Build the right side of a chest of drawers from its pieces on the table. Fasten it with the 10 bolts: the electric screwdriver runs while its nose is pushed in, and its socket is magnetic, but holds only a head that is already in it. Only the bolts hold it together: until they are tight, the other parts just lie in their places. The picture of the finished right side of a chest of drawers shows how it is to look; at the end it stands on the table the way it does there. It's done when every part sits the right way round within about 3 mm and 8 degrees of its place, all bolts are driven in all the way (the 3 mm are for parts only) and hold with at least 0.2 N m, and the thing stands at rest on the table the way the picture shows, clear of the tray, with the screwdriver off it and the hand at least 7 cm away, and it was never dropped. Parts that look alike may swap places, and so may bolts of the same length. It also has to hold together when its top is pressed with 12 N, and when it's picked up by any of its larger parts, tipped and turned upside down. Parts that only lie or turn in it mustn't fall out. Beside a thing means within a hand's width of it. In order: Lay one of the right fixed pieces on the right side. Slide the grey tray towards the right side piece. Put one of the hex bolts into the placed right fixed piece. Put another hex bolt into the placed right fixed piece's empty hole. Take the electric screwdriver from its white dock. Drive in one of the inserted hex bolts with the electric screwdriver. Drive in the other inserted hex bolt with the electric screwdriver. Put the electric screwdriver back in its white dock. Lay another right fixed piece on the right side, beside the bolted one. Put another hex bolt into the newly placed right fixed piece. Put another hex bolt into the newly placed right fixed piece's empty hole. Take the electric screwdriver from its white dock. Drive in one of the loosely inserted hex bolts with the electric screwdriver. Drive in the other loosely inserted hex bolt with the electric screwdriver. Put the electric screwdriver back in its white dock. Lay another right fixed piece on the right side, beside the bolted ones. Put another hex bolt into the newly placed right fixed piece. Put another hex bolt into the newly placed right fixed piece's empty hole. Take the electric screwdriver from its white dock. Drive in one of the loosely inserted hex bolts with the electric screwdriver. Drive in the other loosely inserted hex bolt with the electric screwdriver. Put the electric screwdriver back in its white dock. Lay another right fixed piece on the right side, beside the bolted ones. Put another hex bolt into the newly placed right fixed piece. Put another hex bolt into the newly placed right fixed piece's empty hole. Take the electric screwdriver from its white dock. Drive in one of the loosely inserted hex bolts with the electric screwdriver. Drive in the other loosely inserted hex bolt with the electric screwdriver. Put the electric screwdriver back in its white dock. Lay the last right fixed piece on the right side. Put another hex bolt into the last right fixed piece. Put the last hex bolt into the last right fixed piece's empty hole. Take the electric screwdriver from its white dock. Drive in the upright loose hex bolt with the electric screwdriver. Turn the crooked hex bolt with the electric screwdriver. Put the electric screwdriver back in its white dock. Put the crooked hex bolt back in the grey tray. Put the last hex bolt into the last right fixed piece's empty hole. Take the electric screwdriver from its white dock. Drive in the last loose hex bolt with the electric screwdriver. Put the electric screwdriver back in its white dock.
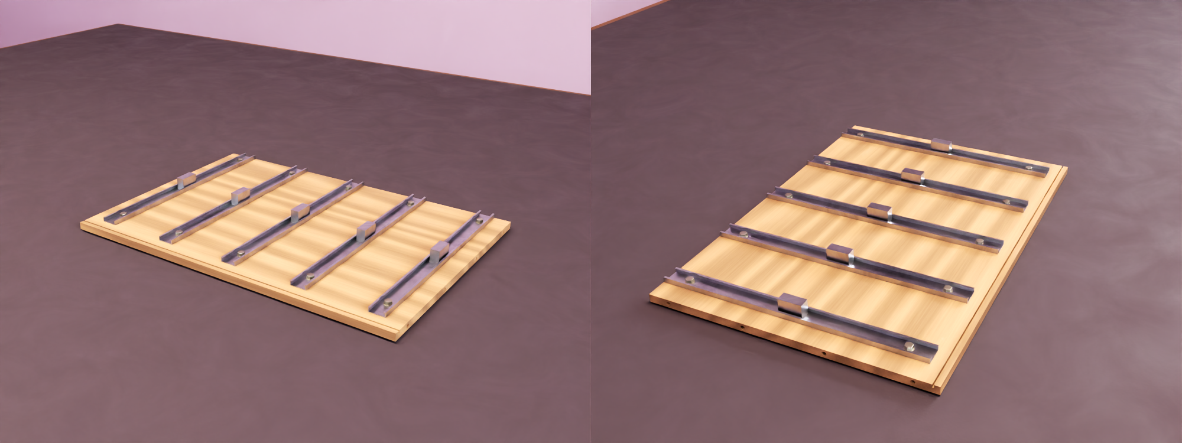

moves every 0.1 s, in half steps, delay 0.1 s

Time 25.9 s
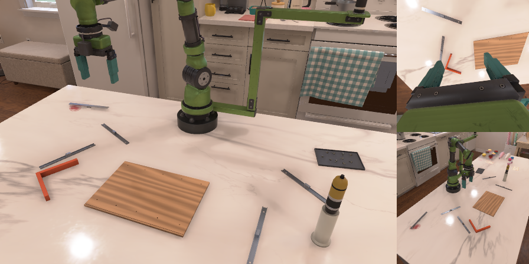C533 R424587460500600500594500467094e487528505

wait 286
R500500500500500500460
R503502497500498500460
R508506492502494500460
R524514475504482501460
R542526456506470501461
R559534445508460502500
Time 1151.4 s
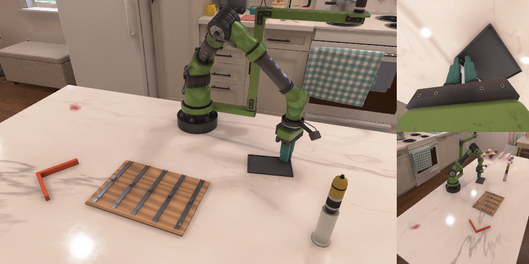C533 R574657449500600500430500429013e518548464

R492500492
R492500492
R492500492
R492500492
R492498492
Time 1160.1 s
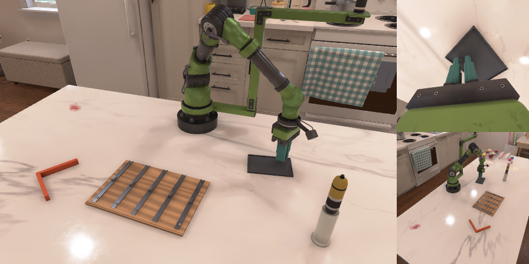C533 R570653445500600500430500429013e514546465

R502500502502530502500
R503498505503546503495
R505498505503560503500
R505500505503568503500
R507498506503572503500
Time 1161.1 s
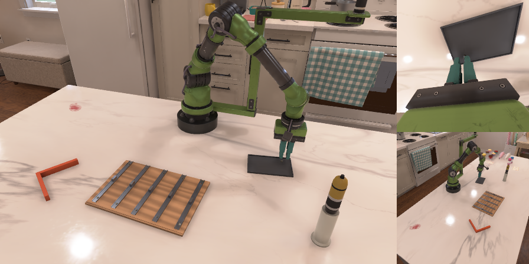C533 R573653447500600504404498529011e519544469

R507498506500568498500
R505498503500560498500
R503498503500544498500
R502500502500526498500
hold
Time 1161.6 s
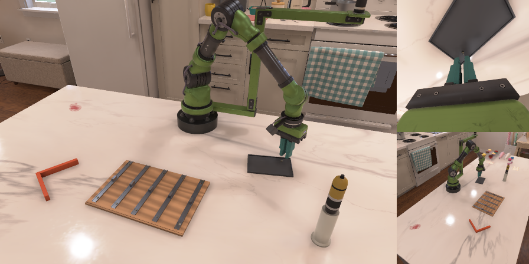C533 R574652448504600504432500573011e521542473

R500500500500502500500
hold
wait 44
R495502497500498500500
R487504493500496500500
R481510486500494500500
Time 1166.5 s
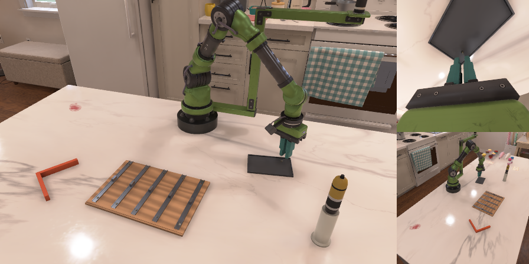C533 R574653448504600504433500574011e521542473

R474516478500492500500
R478520481
R488520489498496500500
R495516497
R498508500
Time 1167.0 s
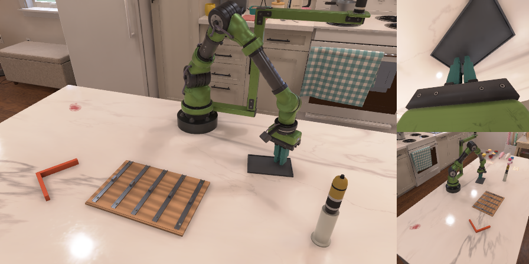C533 R569657444504600503429500571011e519544470

hold
hold
hold
hold
hold
hold
R500502500
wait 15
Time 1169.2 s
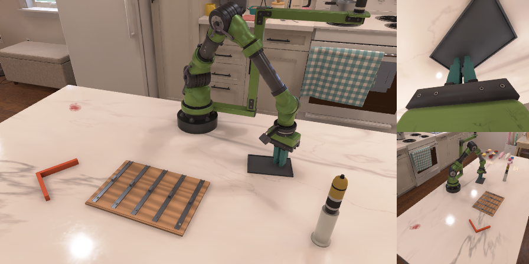C533 R568658444504600503429501571011e520544469

hold
hold
hold
hold
hold
hold
hold
hold
hold
hold
hold
hold
hold
hold
hold
hold
R500500498
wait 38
R500502500500500500489
hold
hold
hold
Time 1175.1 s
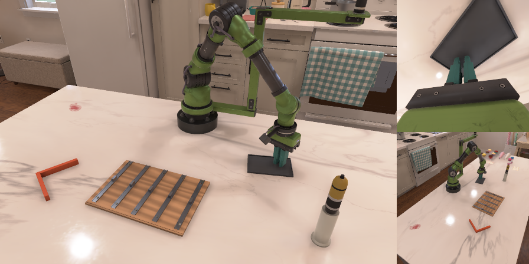C533 R569658444504600503429501571011e520544469

hold
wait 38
R500500500
R498496500
R495486497501502504500
R482474490502506511500
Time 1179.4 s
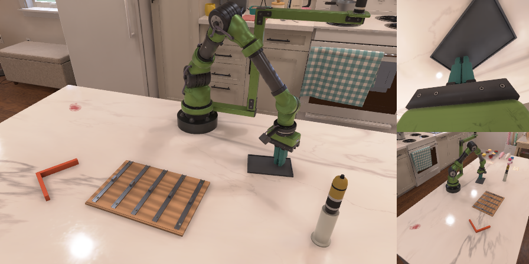C533 R568657444503600503429500571006e519544469

R464468480504510521500
R438468466504516538500
R417474457503524550500
R402482454502530558500
R396488452498534563500
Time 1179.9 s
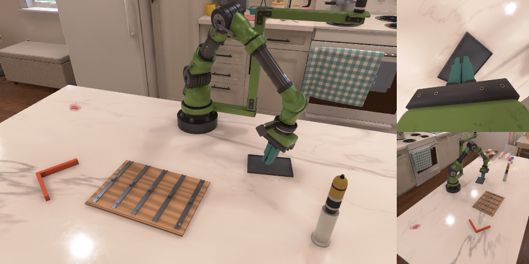C533 R553650436473596508445478580006e521544470

R395490454492536564500
R397492457488538563500
R400494462484538562500
R403496466481538559500
R404496473477536558500e520554465
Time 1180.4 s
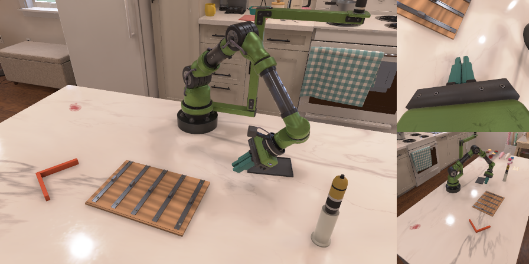C533 R525647424429568518494468595006e531555463

R406494479475536556500
R412494483474534552500
R425498488476530544500
R446508492483520531500
R468516497490512518500
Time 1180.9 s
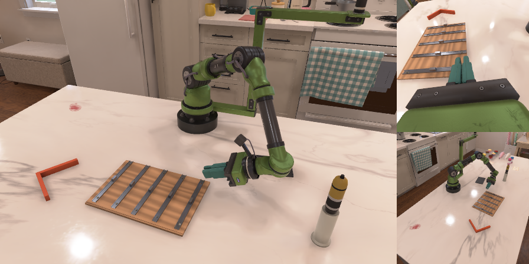C533 R502646420413536532533496594006e536570455

R486514499
R498510500498500502500
hold
hold
hold
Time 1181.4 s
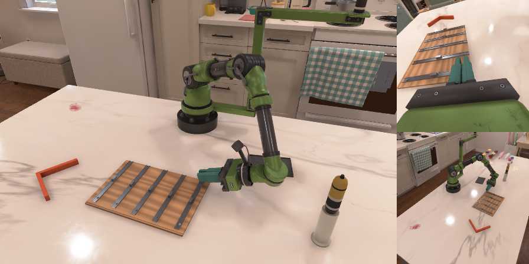C533 R500649419412532534536502593006e536575452

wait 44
R498502500
R498504498502502500500
R498508498
R498510500
R500510500
R500506500
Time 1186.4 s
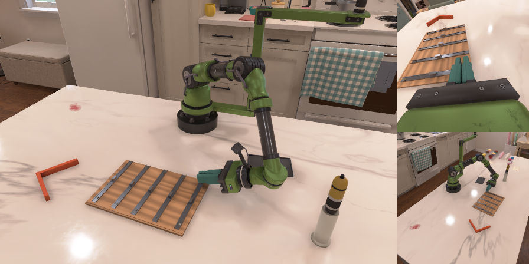C533 R499650419412532535537501593006e536576452

hold
hold
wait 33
R502500502
hold
hold
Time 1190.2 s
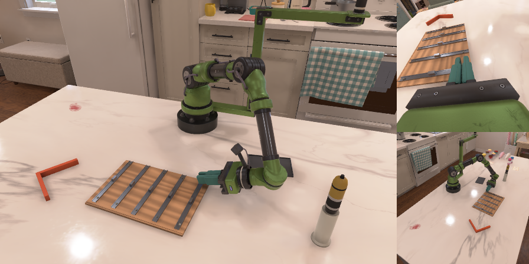C533 R500651419412532535537501593006e536577451

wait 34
R500502500
R500504502
hold
R502502500
hold
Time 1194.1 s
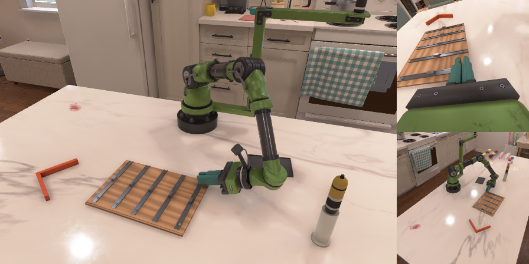C533 R500652419412532535537501593006e536577451

hold
hold
R500504500
hold
hold
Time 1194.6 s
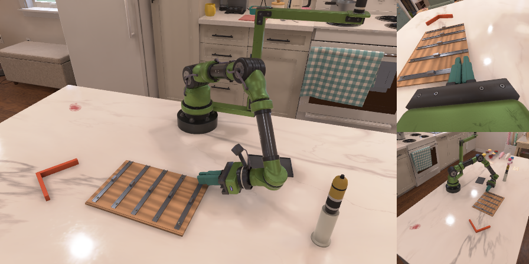C533 R500652419412532535537501593006e536577451

hold
hold
hold
hold
hold
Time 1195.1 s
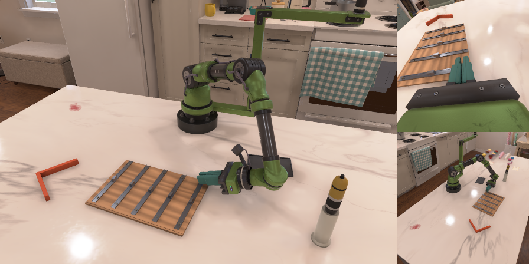C533 R500652419412532535537501593006e536577451

hold
hold
hold
hold
hold
